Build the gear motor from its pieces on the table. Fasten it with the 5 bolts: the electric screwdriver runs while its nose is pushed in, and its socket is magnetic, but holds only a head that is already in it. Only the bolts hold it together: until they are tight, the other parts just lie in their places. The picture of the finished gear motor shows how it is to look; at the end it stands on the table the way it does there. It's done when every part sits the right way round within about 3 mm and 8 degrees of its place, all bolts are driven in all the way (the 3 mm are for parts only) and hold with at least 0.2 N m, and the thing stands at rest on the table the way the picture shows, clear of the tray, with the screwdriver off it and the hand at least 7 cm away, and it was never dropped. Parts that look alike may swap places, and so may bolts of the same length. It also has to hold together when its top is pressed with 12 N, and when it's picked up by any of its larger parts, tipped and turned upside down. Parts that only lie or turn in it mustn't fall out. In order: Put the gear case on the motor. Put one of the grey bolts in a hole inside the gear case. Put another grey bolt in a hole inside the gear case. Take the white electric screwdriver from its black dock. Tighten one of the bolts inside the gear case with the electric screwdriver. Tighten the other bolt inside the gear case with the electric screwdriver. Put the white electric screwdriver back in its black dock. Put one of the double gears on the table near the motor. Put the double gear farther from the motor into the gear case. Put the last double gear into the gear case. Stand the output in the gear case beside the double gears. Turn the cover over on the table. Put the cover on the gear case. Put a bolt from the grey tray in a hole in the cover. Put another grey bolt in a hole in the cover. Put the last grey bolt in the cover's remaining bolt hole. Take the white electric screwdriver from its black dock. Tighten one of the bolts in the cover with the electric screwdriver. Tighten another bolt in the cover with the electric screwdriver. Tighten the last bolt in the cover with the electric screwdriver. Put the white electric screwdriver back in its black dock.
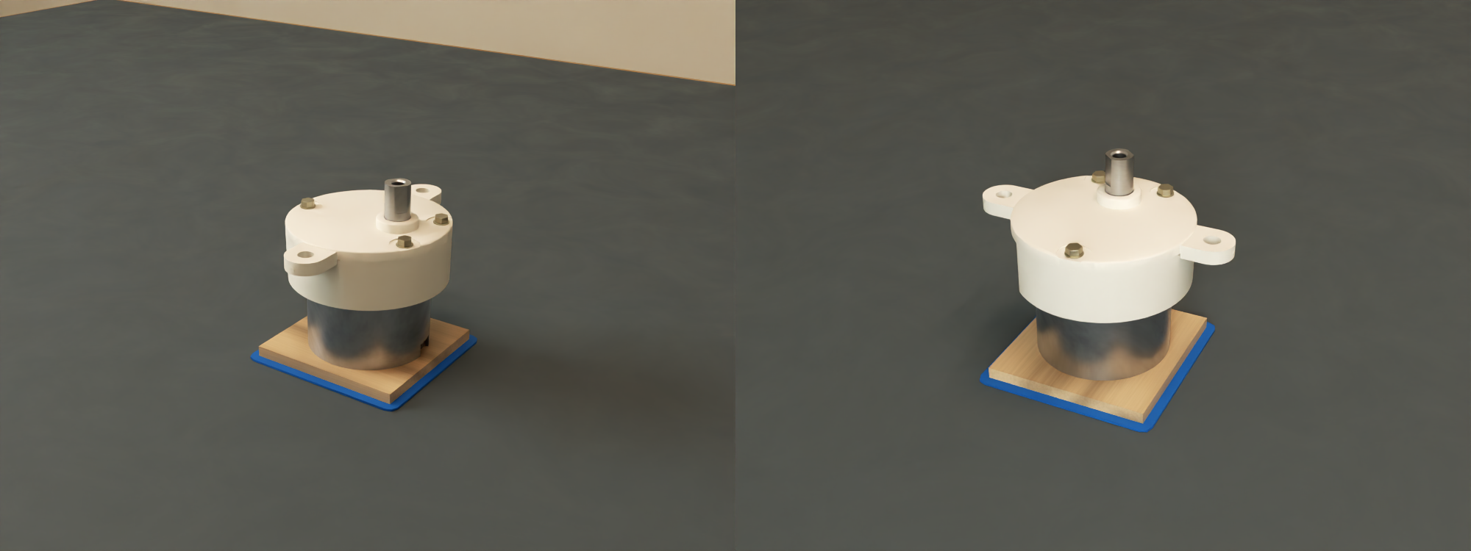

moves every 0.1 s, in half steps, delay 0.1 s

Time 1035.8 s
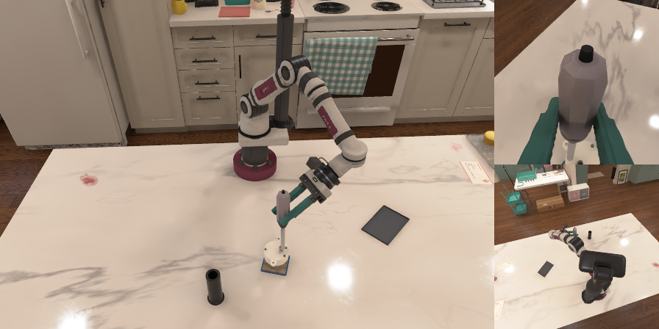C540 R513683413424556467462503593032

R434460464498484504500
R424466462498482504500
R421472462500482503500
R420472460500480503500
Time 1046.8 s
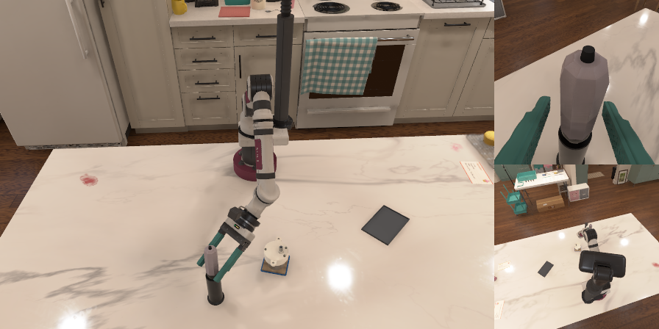C540 R469708389439552441431500572056

R551490546
R551492549
R535496533
hold
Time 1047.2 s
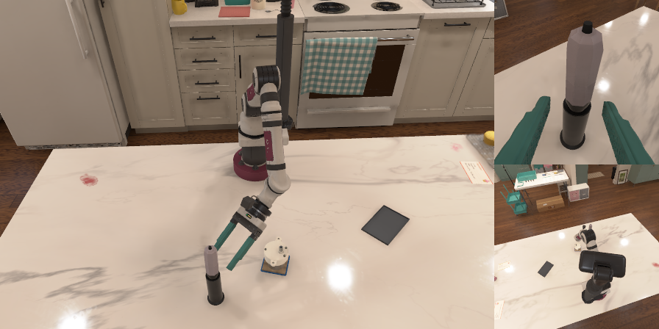C540 R478706398439552440430500572056

hold
R498500501
hold
hold
hold
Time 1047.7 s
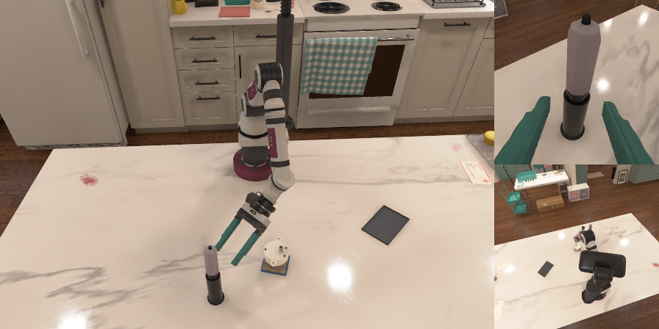C540 R479706400439552441431500572056

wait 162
R504500502496504495500
R510498502492510491505
R517496504483520483500
R521494506472528476503
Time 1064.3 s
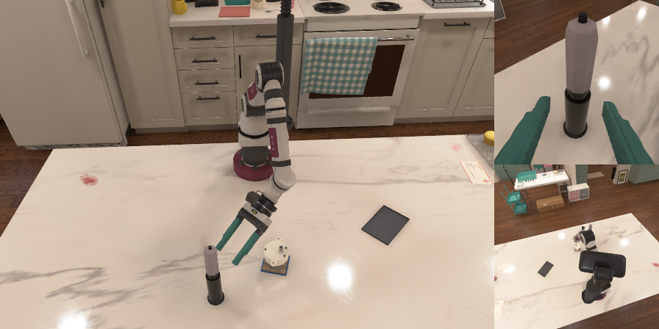C540 R481706400438553442434506575056

R523494509466536469500
R525496511463538465500
R527498514463540465500
R530498514463540468503
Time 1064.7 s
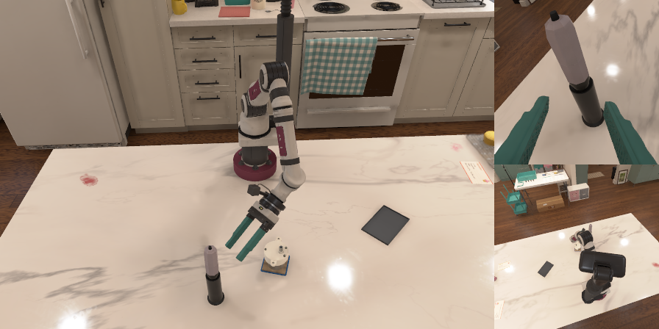C540 R485705402436553445459537583059

R530500514463540468500
R529502513463540468504
R526502512465540467500
R527502511465542467500
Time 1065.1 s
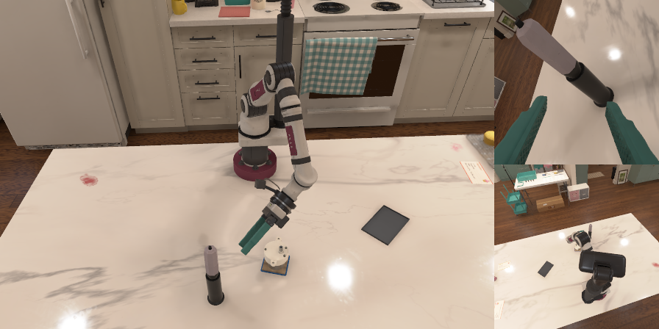C540 R492705405433554450494564577063

R527500511464542470500
R529500510464542470500
R529502510464542470500
R529504513464542470504
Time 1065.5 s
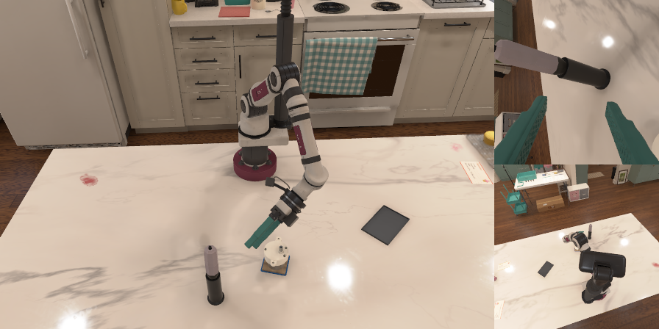C540 R497705407431557456531578554063

R529504513464542473500
R527504511464544473505
R527504511466546471500
R529504510466544471500
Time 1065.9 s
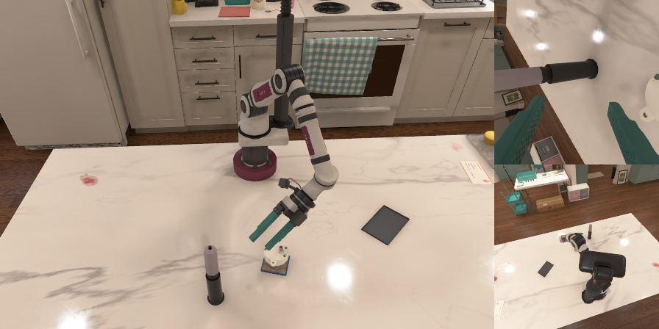C540 R503705409430561462558579519068

R530506511467544473500
R530506514467546473500
R530508514467548473500
R530508511468548474505
